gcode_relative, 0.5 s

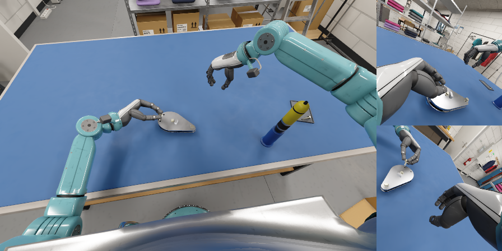R 572 -182 893, 0 0 -100, 63 77 0, 30, tips 15 24 124, 21 69 126, 4 69 126. L 504 54 839, -18 -92 -35, -98 19 -1, 5, tips 15 -36 124, 21 -55 125, 4 -56 126. Base. Head -8 58. Camera 157 -9 1296, 52 -7 -85, -14 -99 0

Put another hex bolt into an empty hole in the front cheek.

T1 G91 G1 X0.0 Y0.0 Z0.0 A0.0 B0.0 C0.0 S30.2
T2 G91 G1 X0.7 Y0.5 Z-3.8 A0.1 B-0.8 C0.0 S0.0
